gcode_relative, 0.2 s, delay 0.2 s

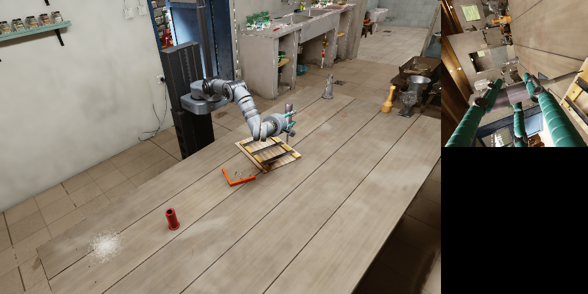R 633 104 970, -15 96 -25, 53 -13 -84, 52. Base. Camera 1296 -894 1657, -64 51 -58, 67 73 -10

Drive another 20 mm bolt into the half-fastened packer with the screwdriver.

G91 G1 X0.1 Y0.7 Z-3.4 A0.0 B0.0 C0.0 S12.5
